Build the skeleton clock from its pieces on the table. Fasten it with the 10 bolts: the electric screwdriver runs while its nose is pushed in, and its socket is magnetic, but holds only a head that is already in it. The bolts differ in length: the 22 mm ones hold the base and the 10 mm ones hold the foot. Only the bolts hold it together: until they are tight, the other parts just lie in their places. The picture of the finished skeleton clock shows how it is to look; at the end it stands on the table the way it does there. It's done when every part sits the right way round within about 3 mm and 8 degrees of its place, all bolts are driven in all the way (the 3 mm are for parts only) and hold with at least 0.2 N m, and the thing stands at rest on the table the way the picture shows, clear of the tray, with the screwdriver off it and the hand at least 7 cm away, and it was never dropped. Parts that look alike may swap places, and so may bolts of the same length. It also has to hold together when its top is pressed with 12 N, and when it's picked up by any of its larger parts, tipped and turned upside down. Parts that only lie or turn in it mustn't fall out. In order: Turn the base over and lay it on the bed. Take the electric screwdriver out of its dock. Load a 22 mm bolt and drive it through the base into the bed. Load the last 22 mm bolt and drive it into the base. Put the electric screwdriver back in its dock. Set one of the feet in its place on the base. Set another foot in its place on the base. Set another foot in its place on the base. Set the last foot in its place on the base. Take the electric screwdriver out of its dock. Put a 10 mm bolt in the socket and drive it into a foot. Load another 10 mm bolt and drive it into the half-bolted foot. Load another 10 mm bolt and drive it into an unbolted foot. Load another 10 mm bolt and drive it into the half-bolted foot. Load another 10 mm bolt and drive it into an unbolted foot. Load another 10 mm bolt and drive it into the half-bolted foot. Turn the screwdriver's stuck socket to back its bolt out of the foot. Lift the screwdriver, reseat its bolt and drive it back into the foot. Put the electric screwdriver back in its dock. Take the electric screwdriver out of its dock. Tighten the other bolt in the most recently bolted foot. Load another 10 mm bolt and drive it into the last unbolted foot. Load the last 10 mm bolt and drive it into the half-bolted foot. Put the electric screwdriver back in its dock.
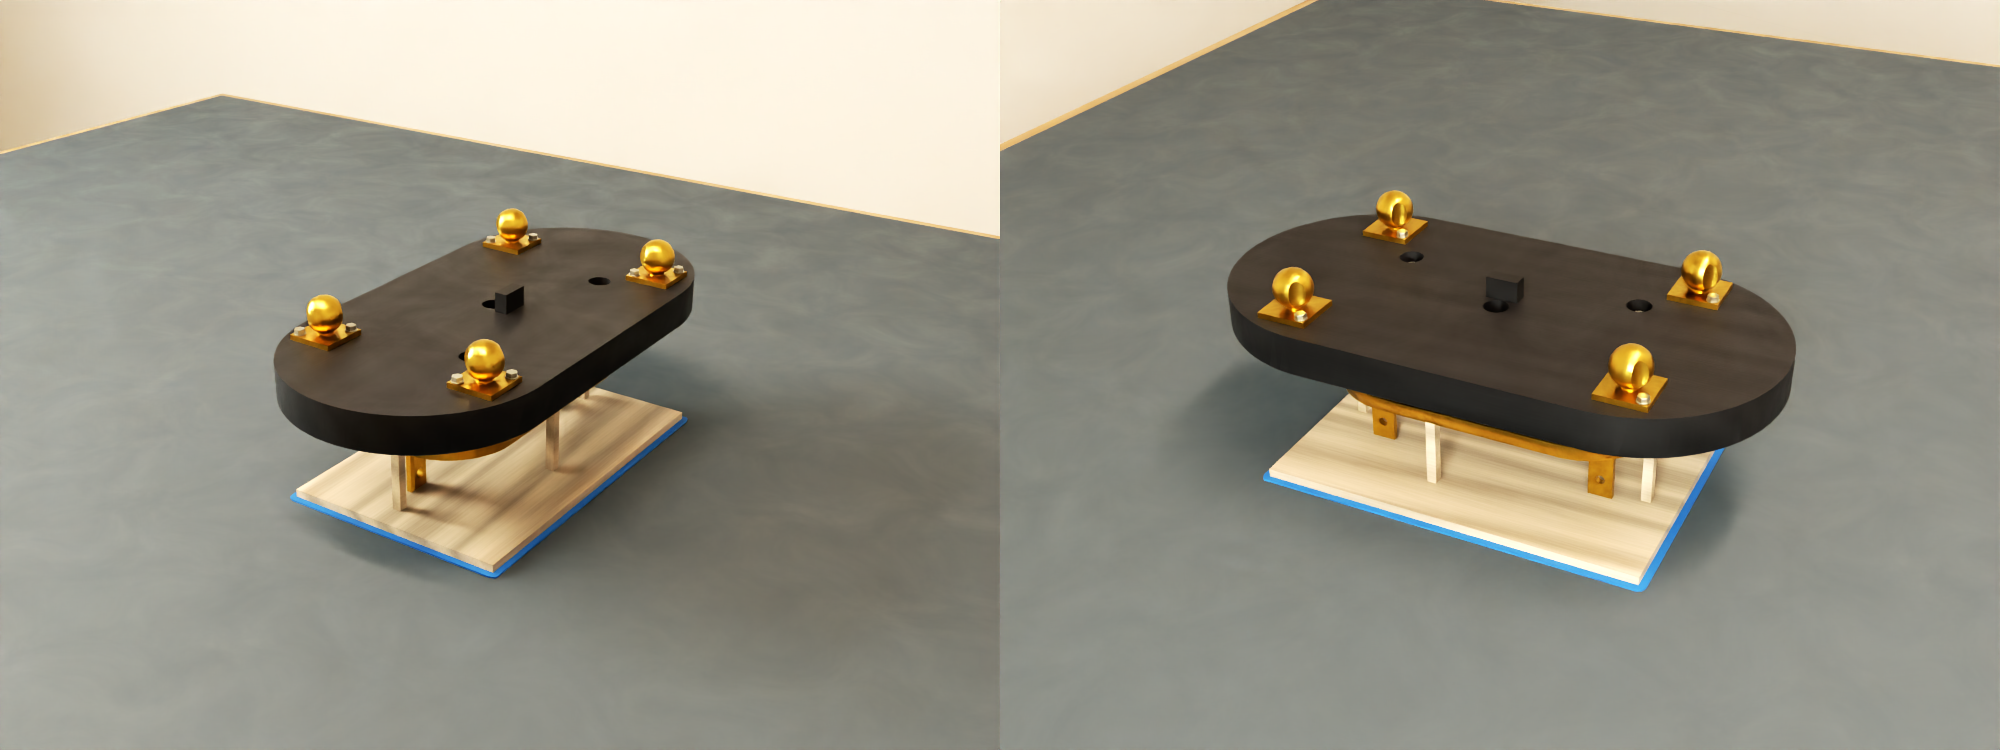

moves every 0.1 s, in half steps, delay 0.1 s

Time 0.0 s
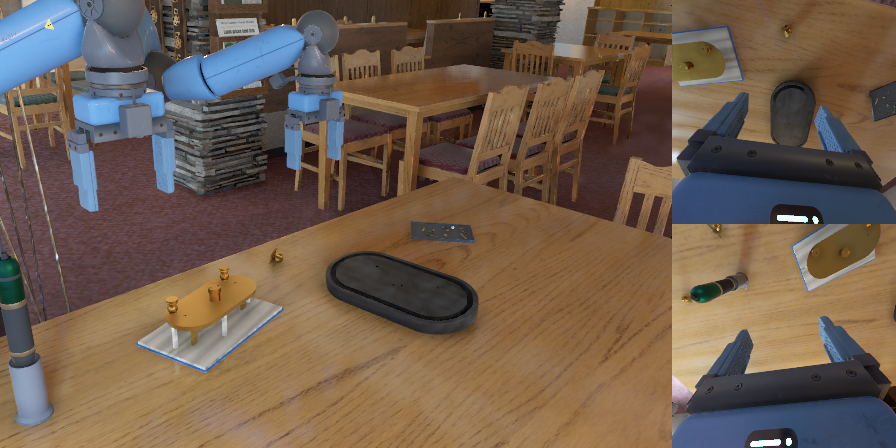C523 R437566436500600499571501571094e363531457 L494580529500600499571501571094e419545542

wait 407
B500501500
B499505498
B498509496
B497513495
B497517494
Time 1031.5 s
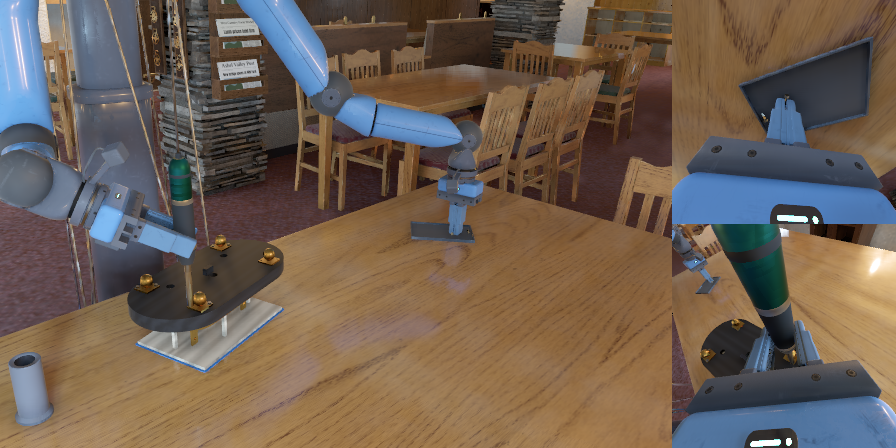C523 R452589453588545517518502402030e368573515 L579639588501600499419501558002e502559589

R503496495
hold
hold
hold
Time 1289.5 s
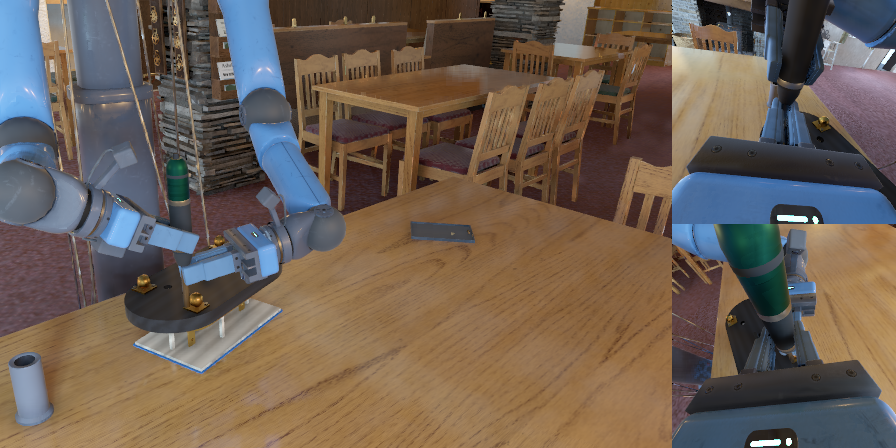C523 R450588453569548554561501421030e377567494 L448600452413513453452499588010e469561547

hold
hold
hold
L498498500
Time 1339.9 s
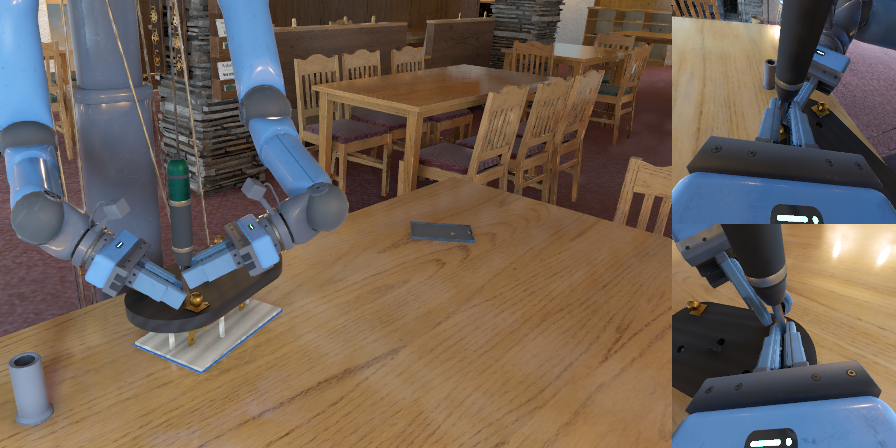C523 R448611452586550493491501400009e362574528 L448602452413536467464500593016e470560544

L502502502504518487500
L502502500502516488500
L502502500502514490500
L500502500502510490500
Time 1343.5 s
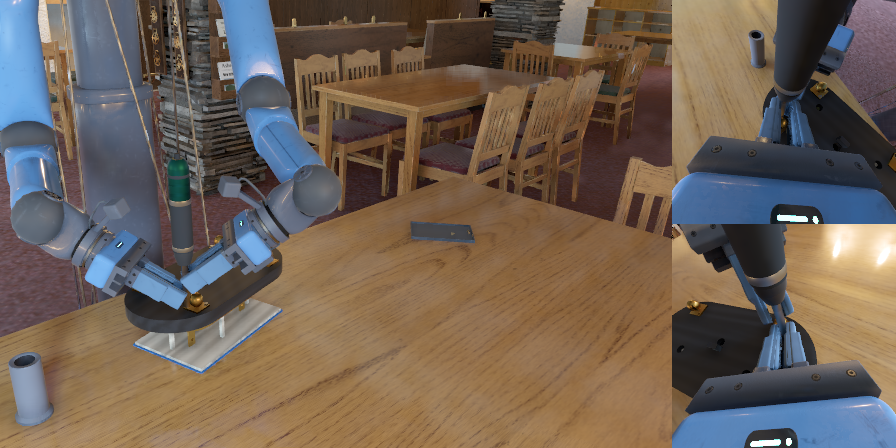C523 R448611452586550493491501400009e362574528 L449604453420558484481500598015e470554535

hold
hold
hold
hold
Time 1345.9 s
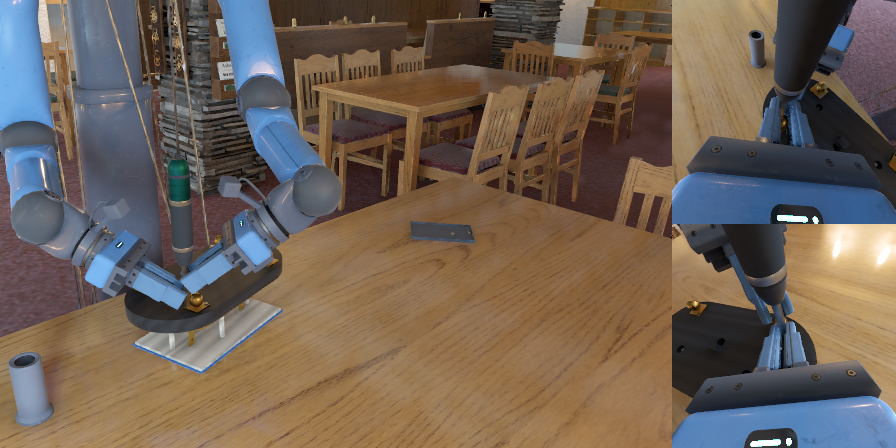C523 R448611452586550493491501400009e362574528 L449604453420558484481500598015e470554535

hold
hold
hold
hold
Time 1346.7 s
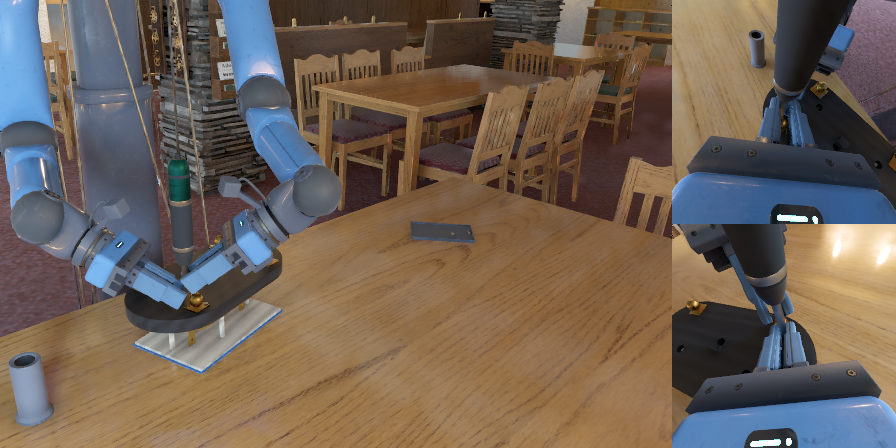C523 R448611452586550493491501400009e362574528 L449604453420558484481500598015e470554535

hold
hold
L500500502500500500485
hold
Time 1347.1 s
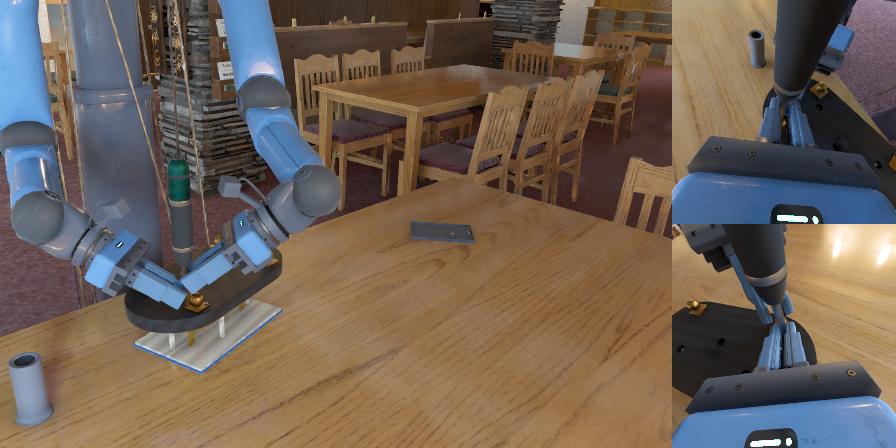C523 R448611452586550493491501400009e362574528 L449604453420558484481500598015e470554535

hold
hold
hold
hold
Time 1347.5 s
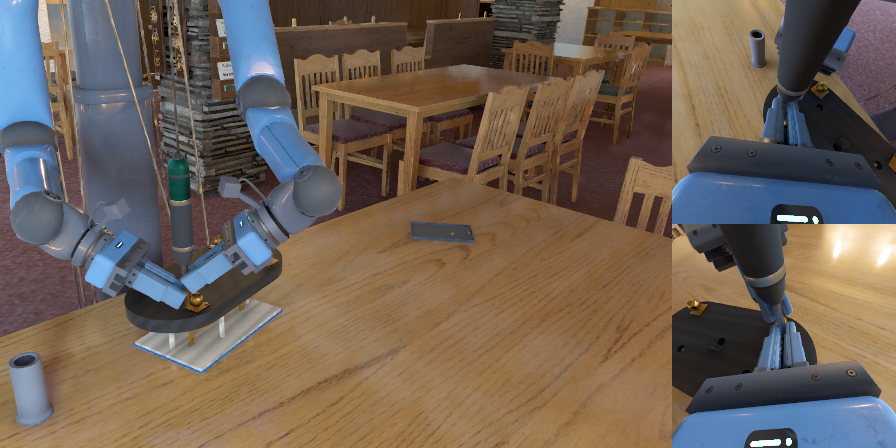C523 R448611452586550493491501400009e362574528 L449604452420558484480500598009e470554535

hold
hold
hold
hold
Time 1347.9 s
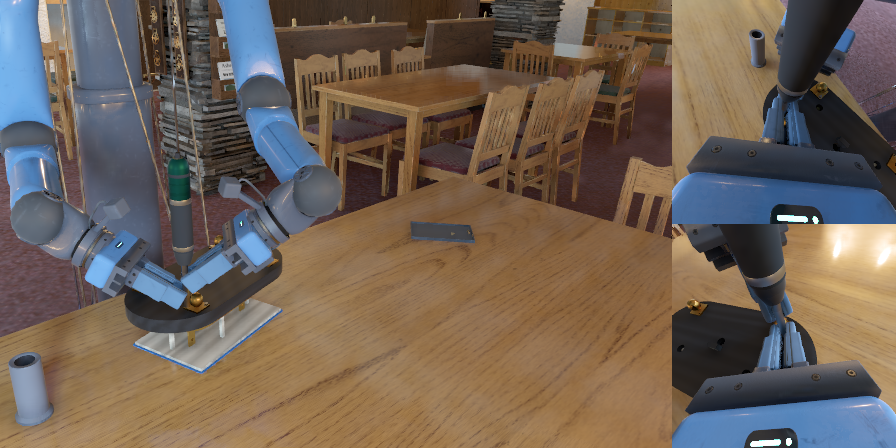C523 R448611452586550493492501400009e362574528 L449604452420558484480499598009e470554535

hold
hold
hold
hold
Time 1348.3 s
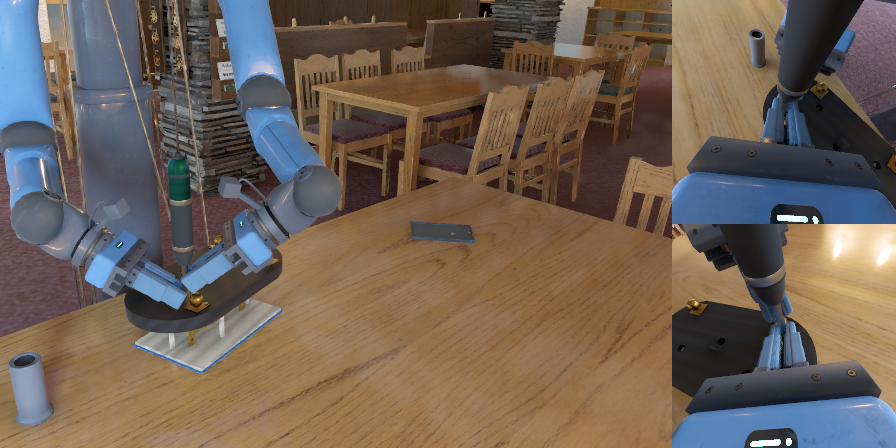C523 R448611452586550493492501400009e362574528 L449604452420558484480499598009e470554535

hold
hold
hold
hold
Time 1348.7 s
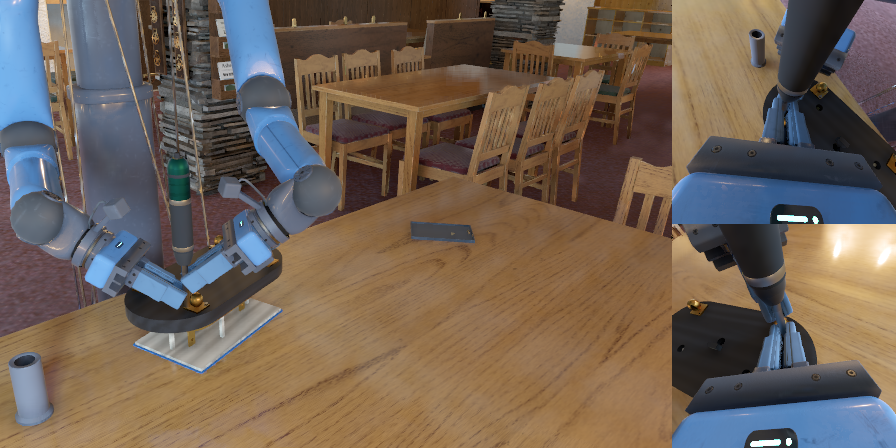C523 R448611452586550493492501400009e362574528 L449604452420558485480499598009e470554535

hold
hold
hold
hold
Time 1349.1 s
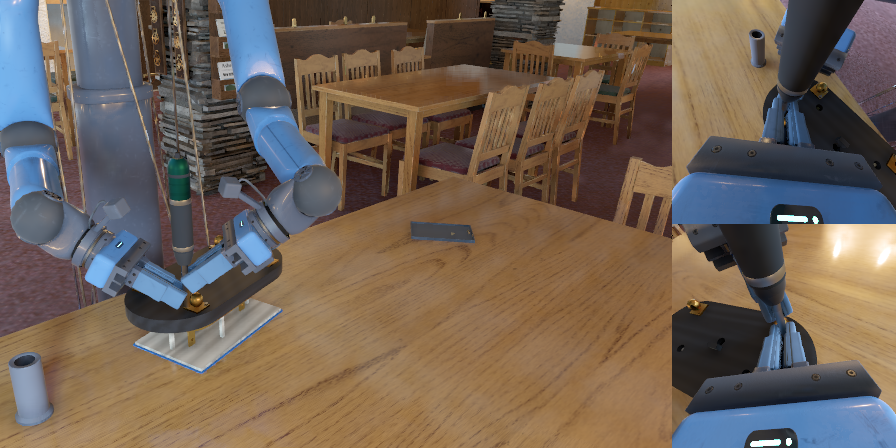C523 R448611452586550493492501400009e362574528 L449604452420558484480499598009e470554535

hold
hold
hold
hold
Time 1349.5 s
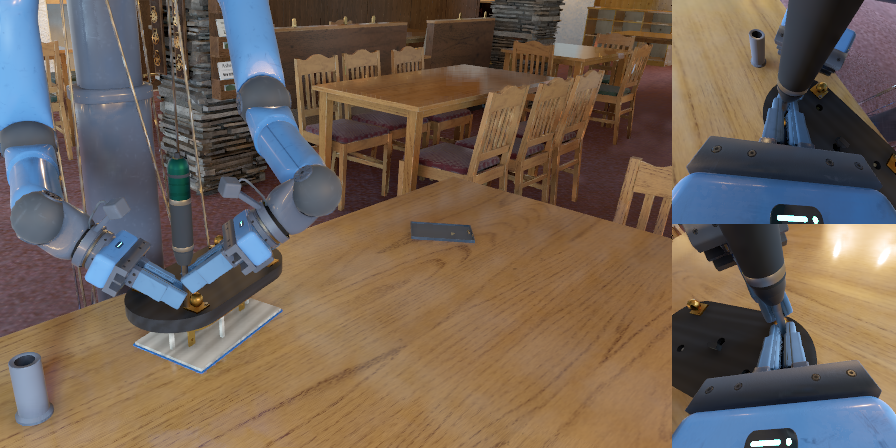C523 R448611452586550493492501400009e362574528 L449604452420558484480499598009e470554535

hold
hold
hold
hold
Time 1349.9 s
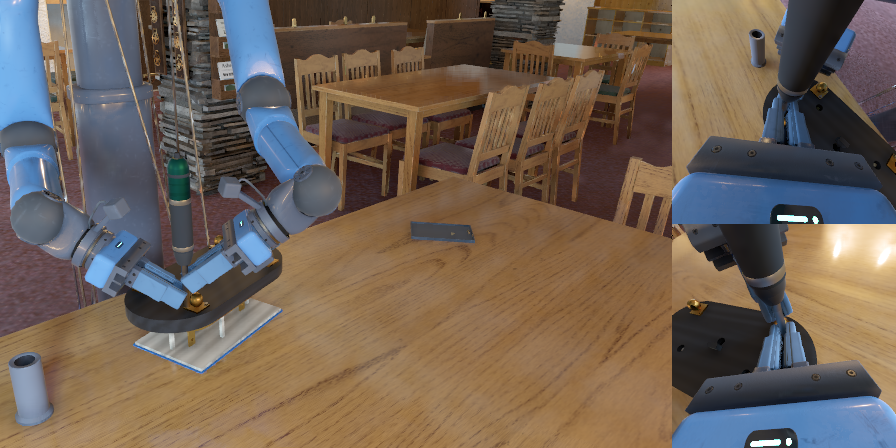C523 R448611452586550493492501400009e362574528 L449604452420558484480499598009e470554535

L498500502
hold
hold
hold
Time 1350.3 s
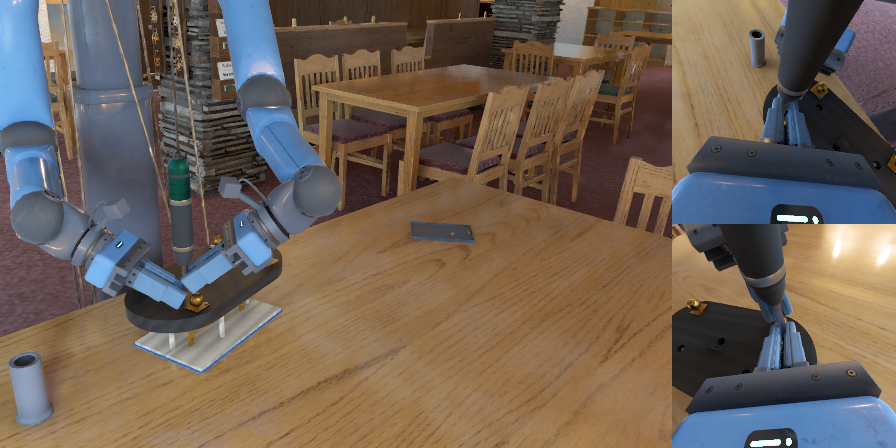C523 R448611452586550493492501400009e362574528 L449604452420558485480499598009e470553535

R502498500498494500500 L498500502496496501500
R502498500498490500500 L498500502496490501500
R502498500498488500500 L498500502498488500500
R502500500498488500500 L496500503498488500500
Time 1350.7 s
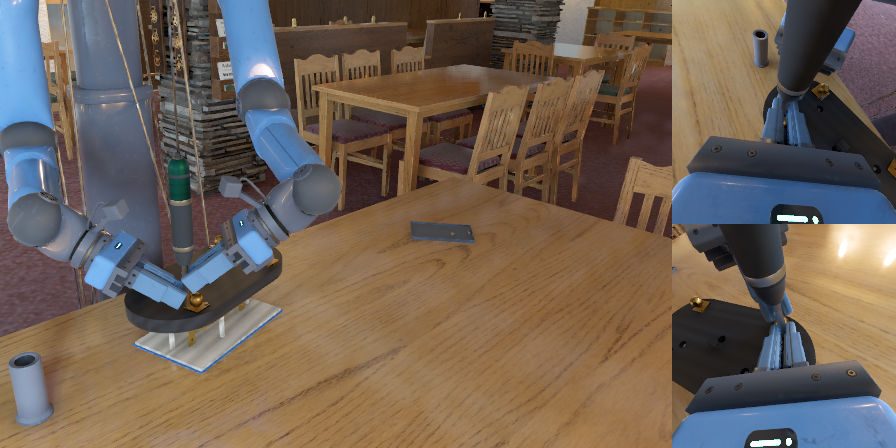C523 R447611452586550498496501400009e363574526 L449604452421558480476499597009e469555537

R500500500498488500500 L496500503496488501500
R500500502498488500500 L499500504496488501500
R500500502498486500500 L498500502498488500500
R500500502498486500500 L498500502498488500500
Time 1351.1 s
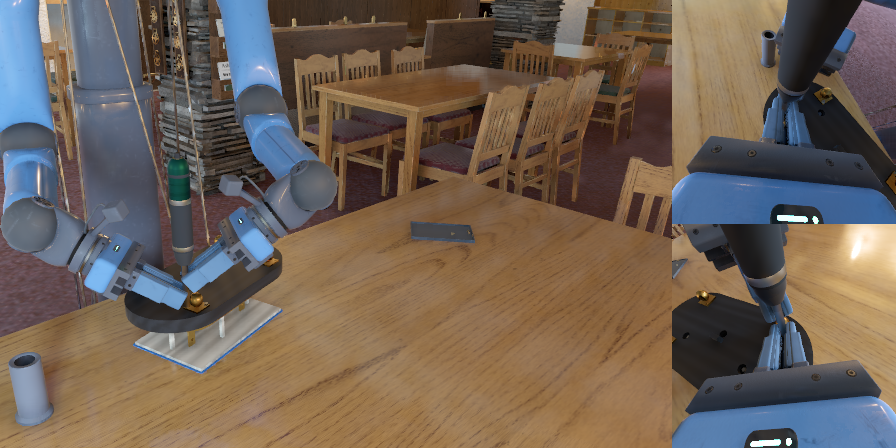C523 R448611452586550505506500400009e365574522 L449604452423558473466499594009e468559542

R500500502500488500500 L498500502496488499500
R500500502500488500500 L499500504496488499500
R500500502498486500500 L499500504498488500500
R500500502498486500500 L501500504500488500500
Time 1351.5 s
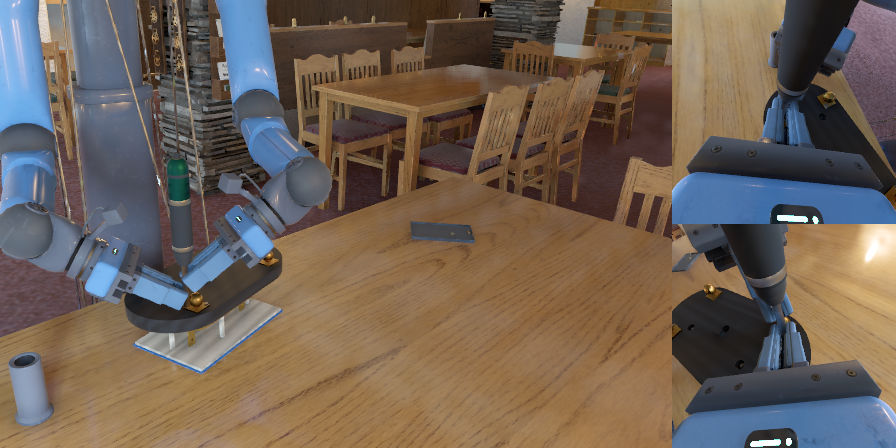C523 R448611452586550514516500401009e367574518 L449604452426558465457500590009e466562547

R500500500498486500500 L501500504498488500500
R500500500498488500500 L500500502498488500500
R500500500498488500500 L500500502500488500500
R500500500498488500500 L500500502500488500500
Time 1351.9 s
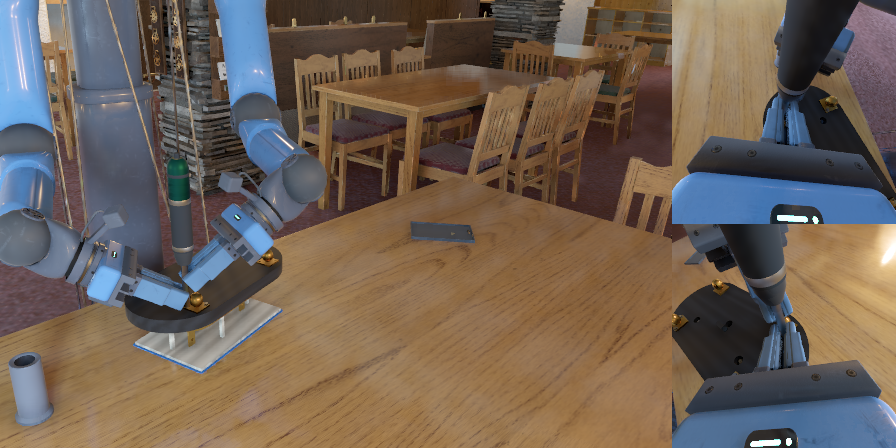C523 R448611452584549523525501403009e369573513 L449604452429557458449499586009e464565551

R502502502496486501500 L501500504498488500500
R502502502496486501500 L501500504498486498500
R502502502498488500500 L501500504498486498500
R502502502498488502500 L499500504498488500500
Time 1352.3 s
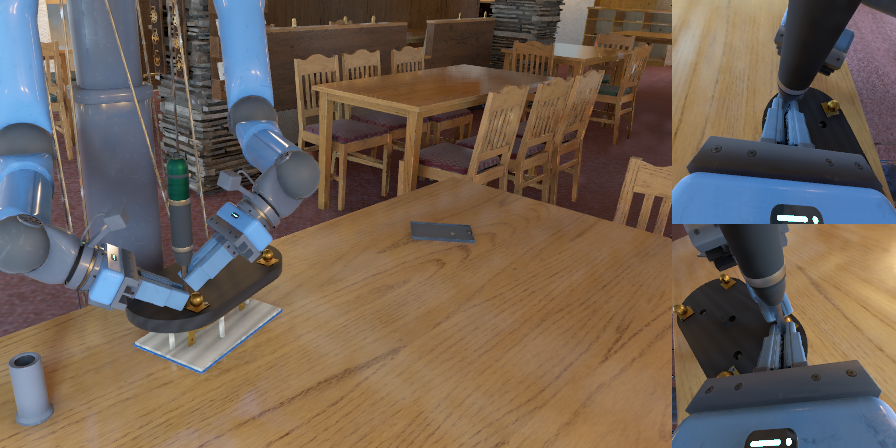C523 R448611452581549531535501406009e370572508 L449604453434558452440499580009e462567556

hold
R500502502
R500502502498500500500
hold
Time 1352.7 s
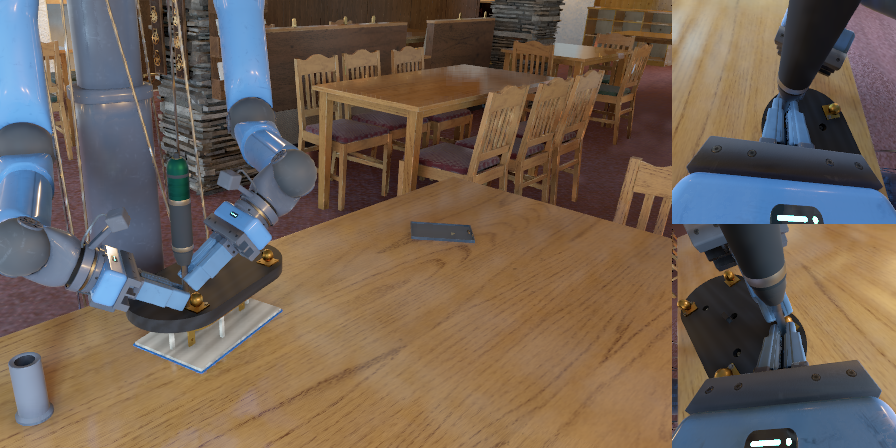C523 R448611452580550534539501408009e371571505 L449604453436557449437499577009e461568558

hold
hold
hold
hold
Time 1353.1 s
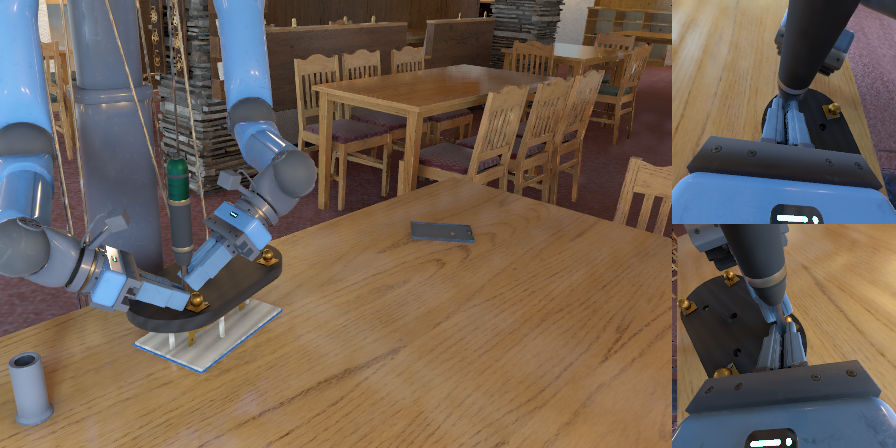C523 R448611452580550535540500408009e372571505 L449604453436557449437499577009e461568558

hold
hold
hold
hold
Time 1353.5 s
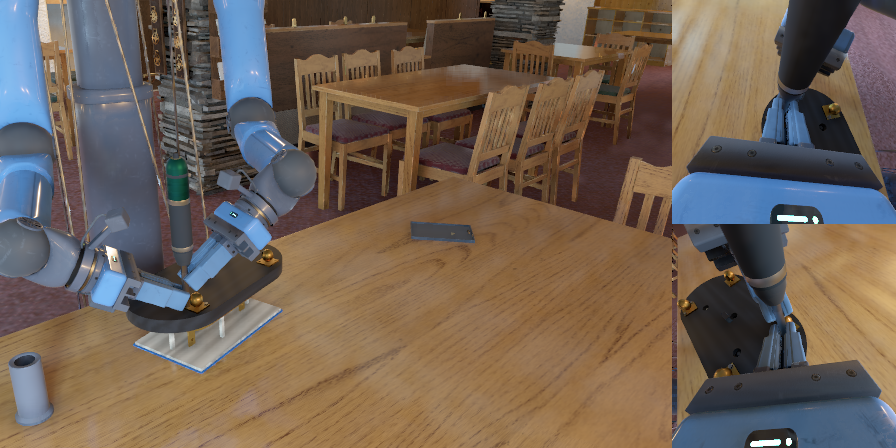C523 R448611452580550535540500408009e371571505 L449604453436557449437499577009e461568558

hold
hold
hold
hold
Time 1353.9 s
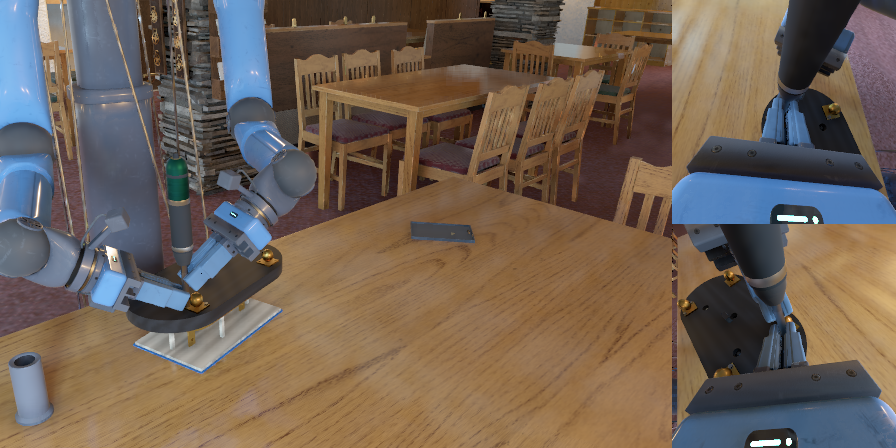C523 R448611452580550535540500408009e371571505 L449604453436557448437499577009e461568558

hold
hold
hold
hold
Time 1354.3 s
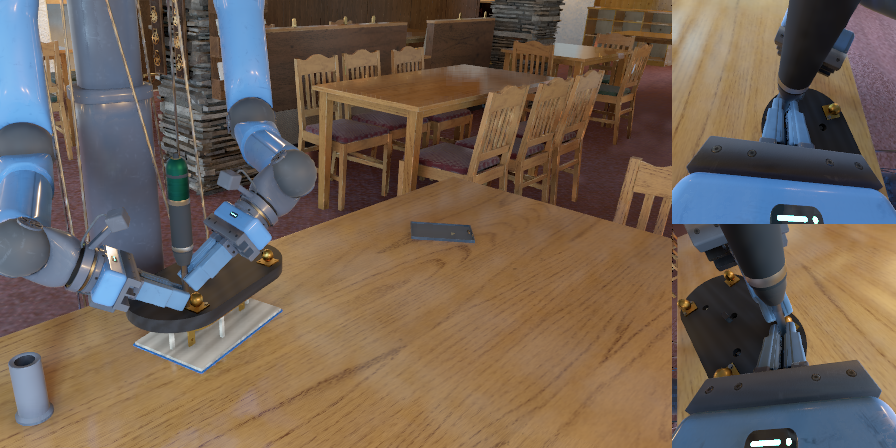C523 R448611452580550535540500408009e371571505 L449604452436557449437499577009e461568558

hold
hold
hold
hold
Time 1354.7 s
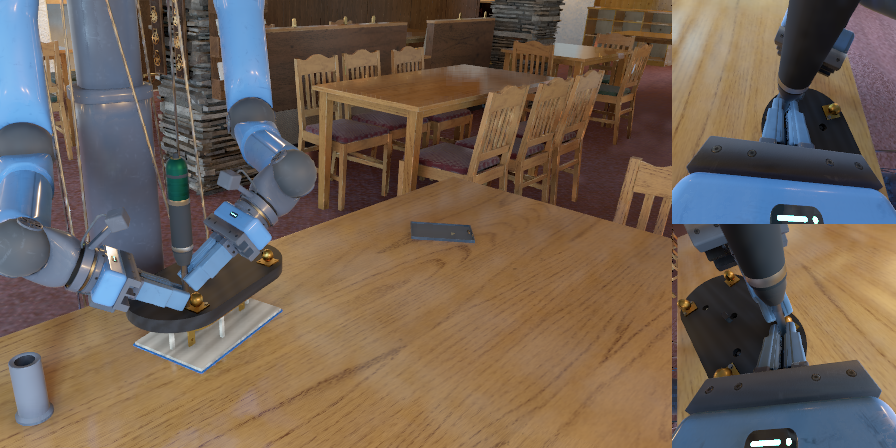C523 R448611452580550535540500408009e371571505 L449604453436557448437499577009e461568558

hold
hold
hold
hold
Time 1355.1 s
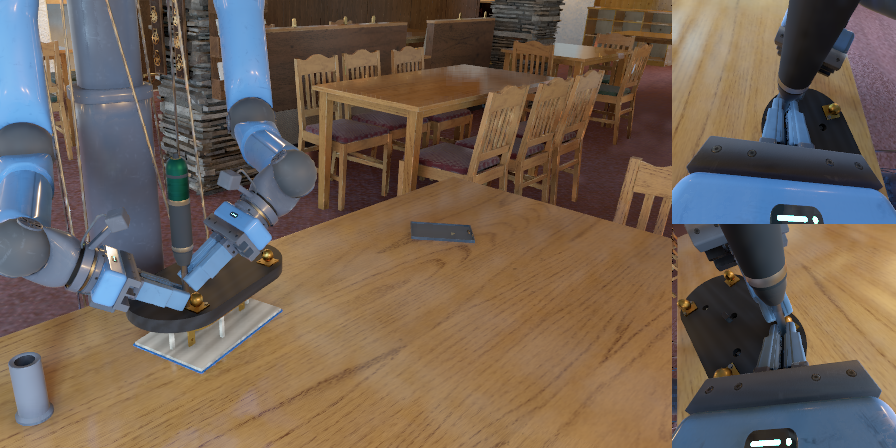C523 R448611452580550535540500408009e371571505 L449604452436557449437499577009e461568558

hold
hold
hold
hold
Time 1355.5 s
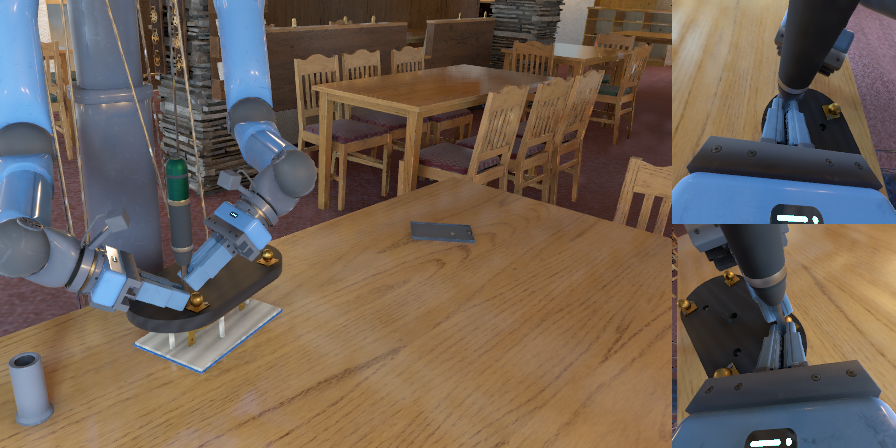C523 R448611452580550535540500408009e371571505 L449604453436557448437499577009e461568558

hold
hold
hold
hold
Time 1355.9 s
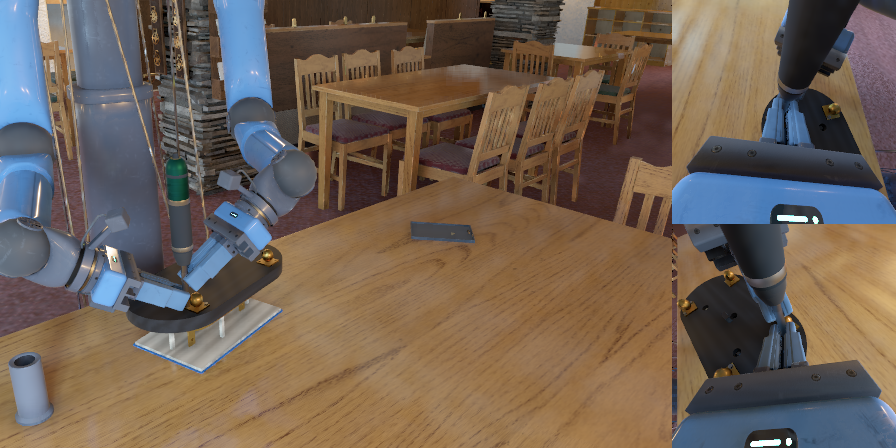C523 R448611452580550535540500408009e371571505 L449604453436557448437499577009e461568558

hold
hold
hold
hold
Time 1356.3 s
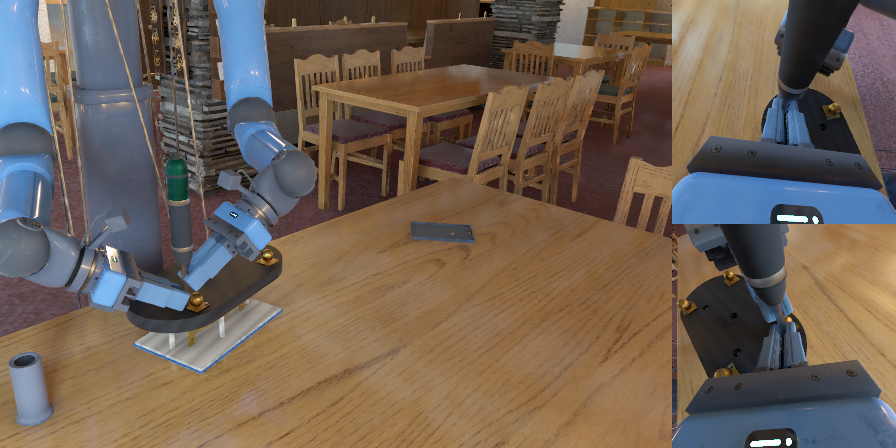C523 R448611452580550535540500408009e371571505 L449604453436557449437499577009e461568558

hold
hold
hold
hold
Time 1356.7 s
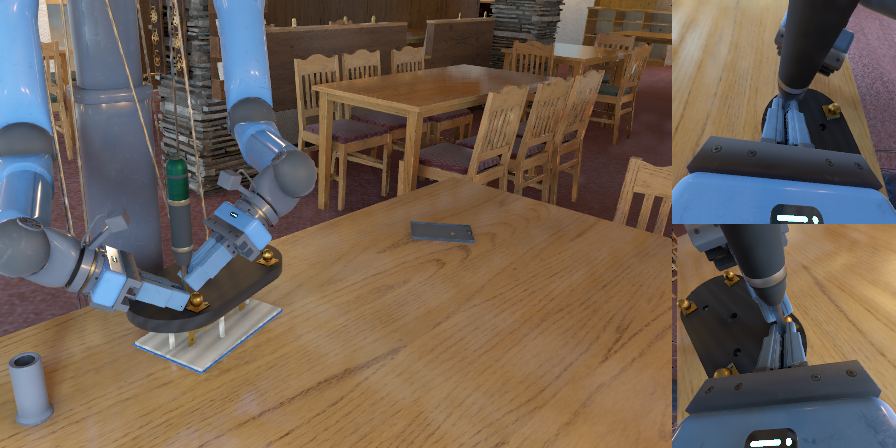C523 R448611452580550535540500408009e371571505 L449604453436557449437499577009e461568558

hold
hold
hold
hold
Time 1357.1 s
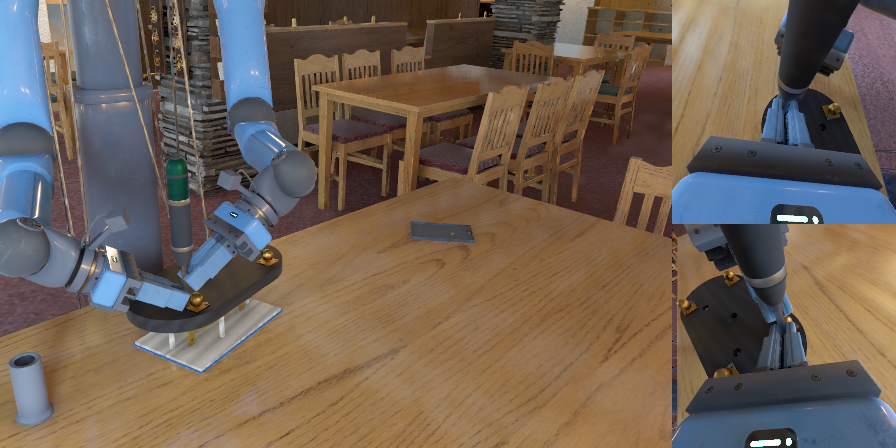C523 R448611452580550535540500408009e371571505 L449604453436557448437499577009e461568558

hold
hold
hold
R500500502498500502515
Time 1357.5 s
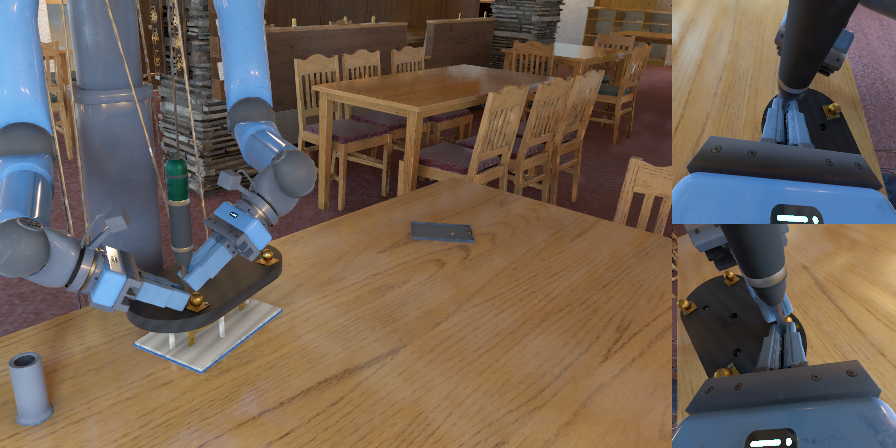C523 R448611452580550535540500408009e371571505 L449604453436557449437499577009e461568558

R500500502498500502509
hold
hold
hold
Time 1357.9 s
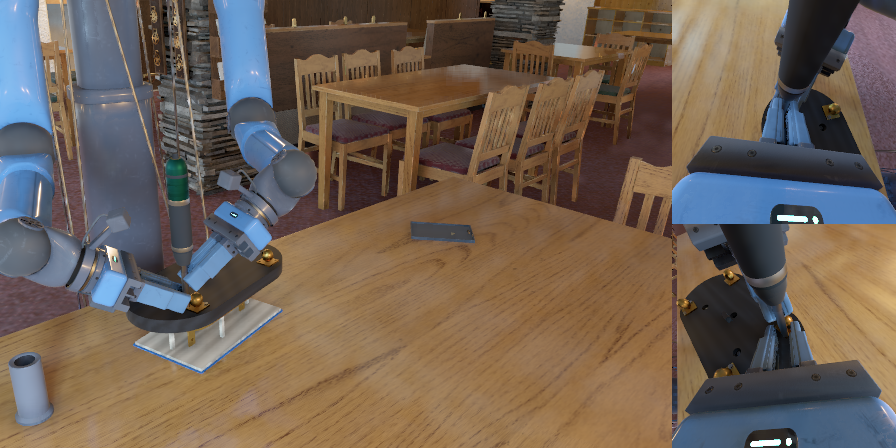C523 R448611452579550535540500408023e372571505 L449604452436557449437499577009e461568558

R496496499
R491492495
R489490496
R488490498500502500506
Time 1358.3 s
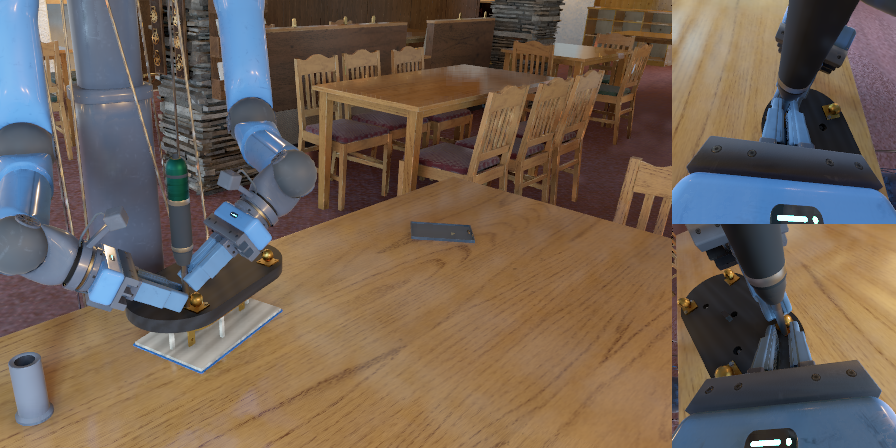C523 R447611451579551534540500408018e371571505 L449604452436557449437499577009e461568558

R486490498500506500500
R486490498500508498520
R486490500500514498500
R486490500500520500520
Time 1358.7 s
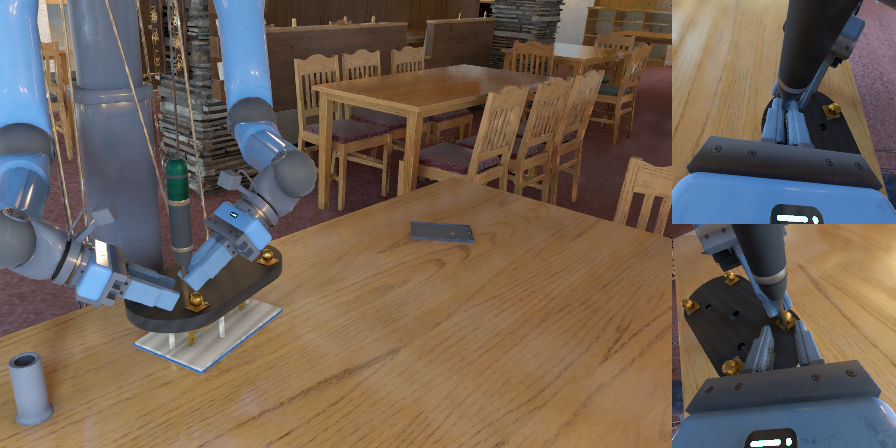C523 R444609450581550530535500406038e370572507 L449604452436557449437499577009e461568558

R484492502500522500500
R484490502500522500508
R486490502500518500500
R490492502500514500500
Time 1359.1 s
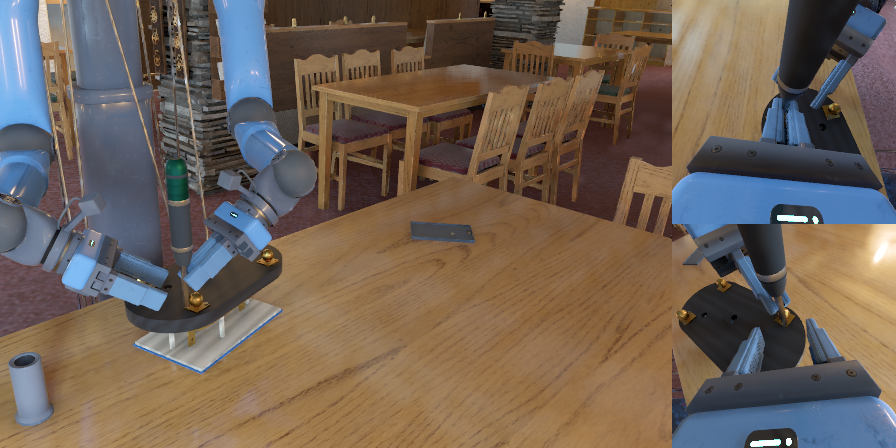C523 R440607450585550517519500402060e366573516 L449604452436557449437499577009e461568558

R494496501500508500500
hold
hold
hold
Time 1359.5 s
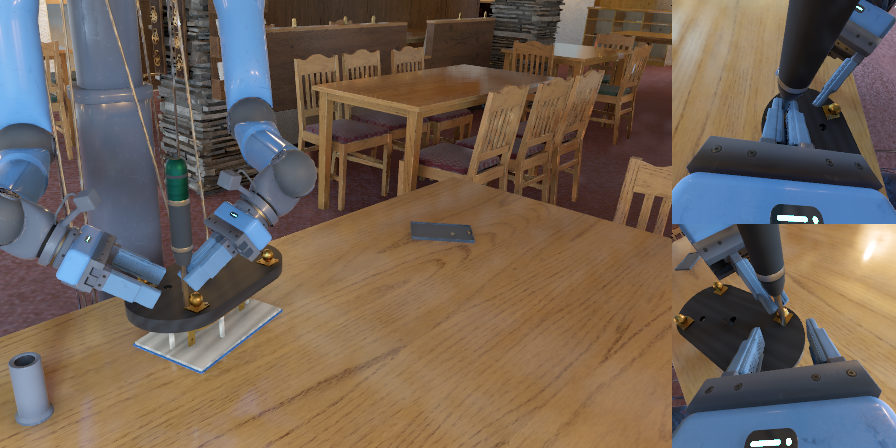C523 R439606450585550512514500401060e365574520 L449604452436557449437499577009e461568558

R500498502
hold
hold
hold
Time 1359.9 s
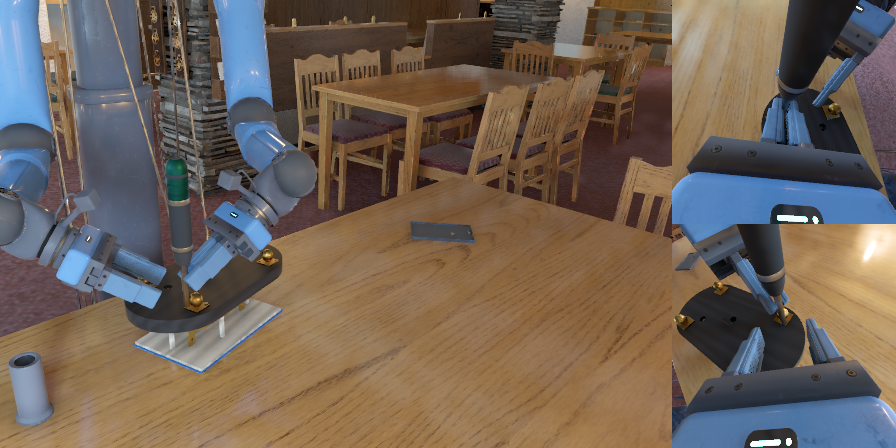C523 R439606450585550513514500401060e365574519 L449604452436557449437499577009e461568558

hold
hold
hold
hold
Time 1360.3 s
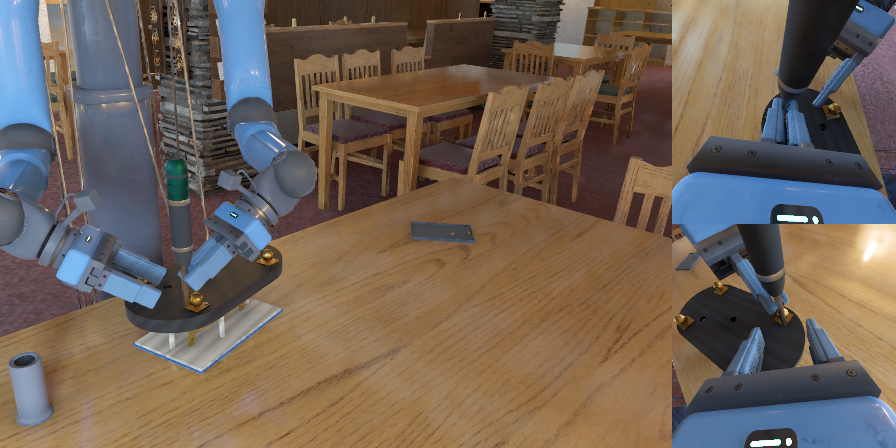C523 R439606450585550513514500401060e365574519 L449604452436557449437499577009e461568558

hold
hold
hold
hold
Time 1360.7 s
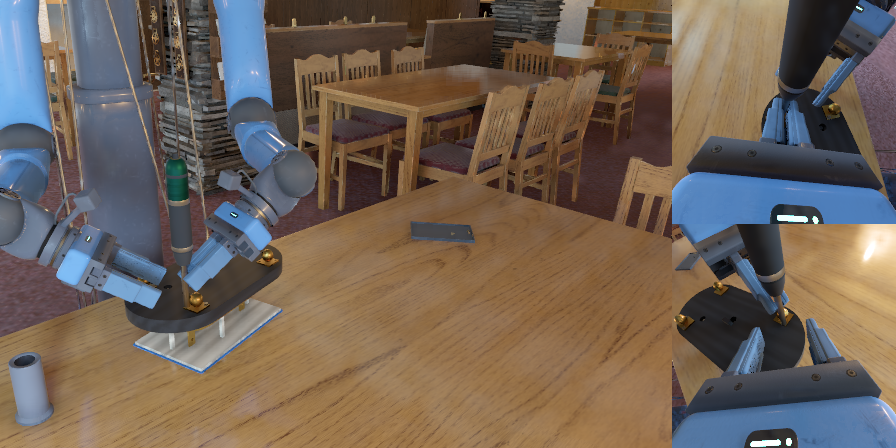C523 R439606450585550513514500401060e365574519 L449604452436557449437499577009e461568558

hold
hold
hold
hold
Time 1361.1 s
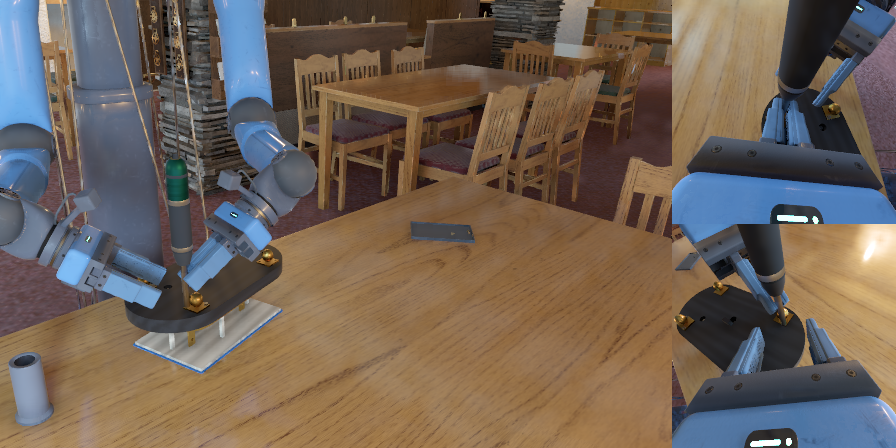C523 R439606450585550513514500401060e365574519 L449604452436557449437499577009e461568558

hold
hold
hold
hold
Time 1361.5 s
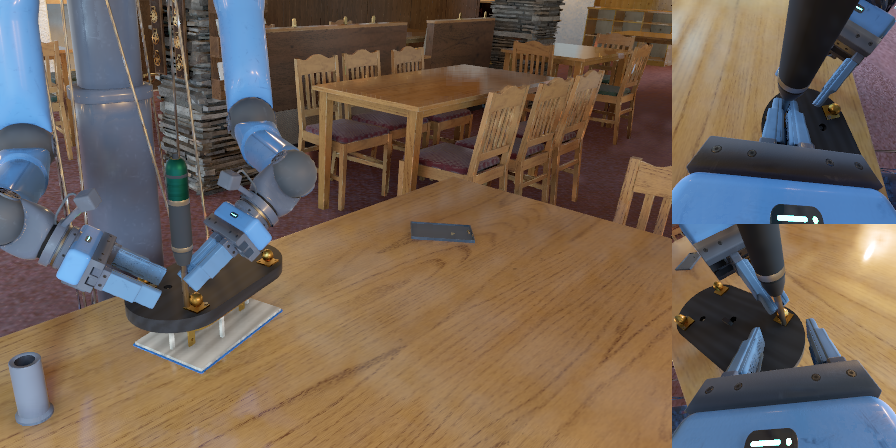C523 R439606450585550513514500401060e365574519 L449604452436557449437499577009e461568558

hold
hold
hold
hold
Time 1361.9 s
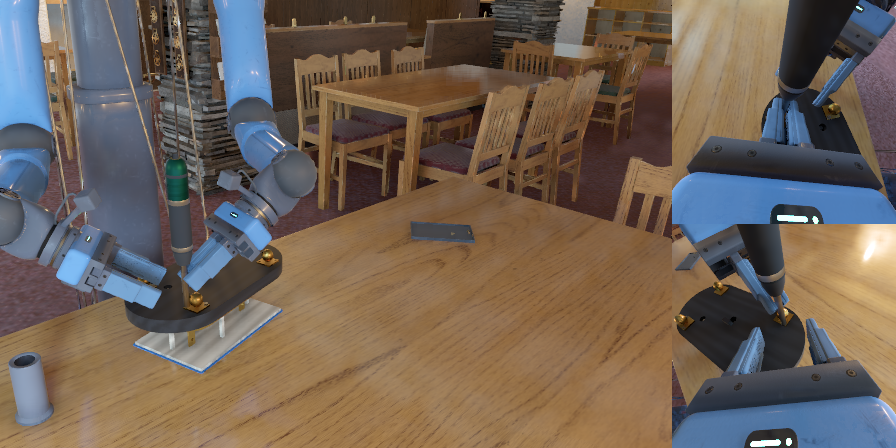C523 R439606450585550513514500401060e365574519 L449604452436557449437499577009e461568558

hold
hold
hold
hold
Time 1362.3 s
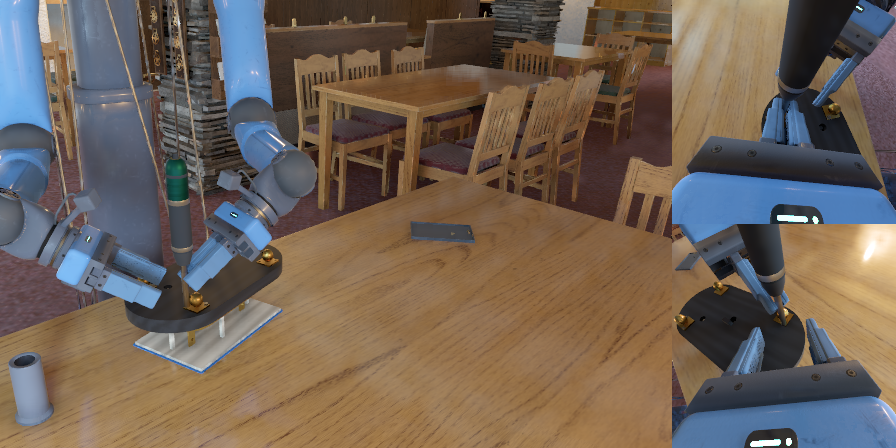C523 R439606450585550513514500401060e365574519 L449604452436557449437499577009e461568558

hold
hold
hold
hold
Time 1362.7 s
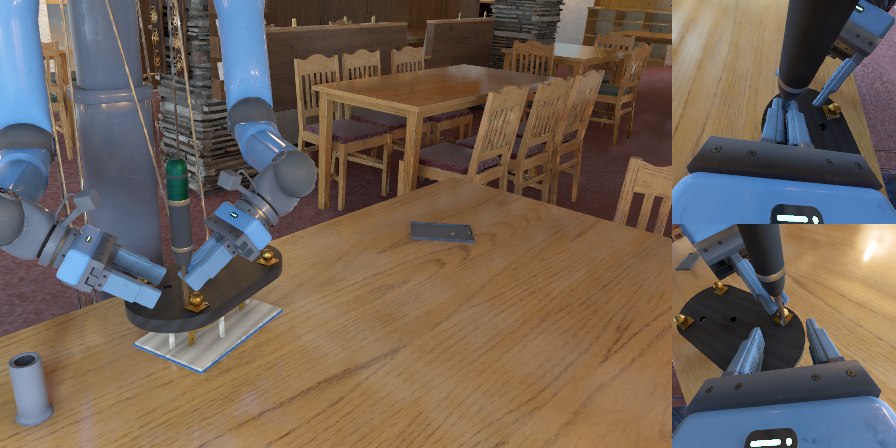C523 R439606450585550513514500401060e365574519 L449604452436557449437499577009e461568558

hold
hold
hold
hold
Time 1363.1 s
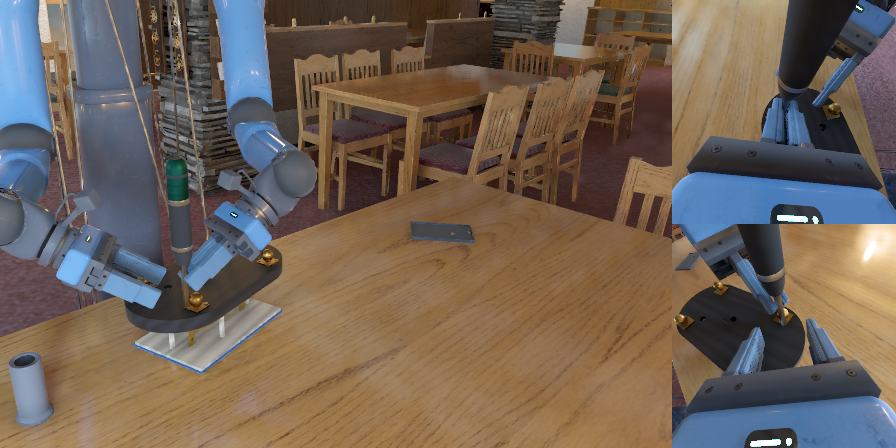C523 R439606450585550513514500401060e365574519 L449604453436557449437499577009e461568558

hold
hold
hold
hold
